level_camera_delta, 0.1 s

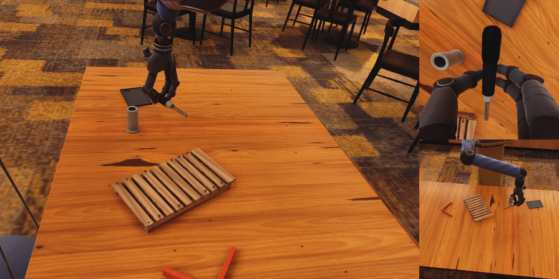R -120 601 1069, -4 100 3, 67 0 74, 23, tips 0 -23 176, 15 22 178, -15 23 178. Base. Camera 708, 6 58 81, 100 -10 0

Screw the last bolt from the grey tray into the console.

R464470514502486505485t500522491i500481493m500482493 B500500500
